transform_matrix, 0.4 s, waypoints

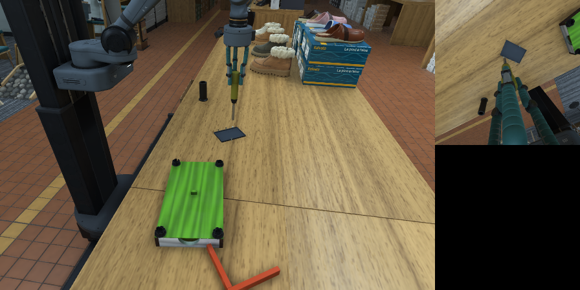R 629 29 223, 0 -1 -100, 20 -98 1, 34. Base. Camera 695 -981 610, -11 82 -57, 99 14 2
matrix: 0.980 0.197 0.003 0.629 0.197 -0.980 -0.009 0.029 0.002 0.009 -1.000 0.223; gripper: 0.034
base: 0.000 0.000 0.000

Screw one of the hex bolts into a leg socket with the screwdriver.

matrix: 0.981 0.196 0.004 0.619 0.196 -0.981 -0.009 0.016 0.002 0.009 -1.000 0.215; gripper: 0.025
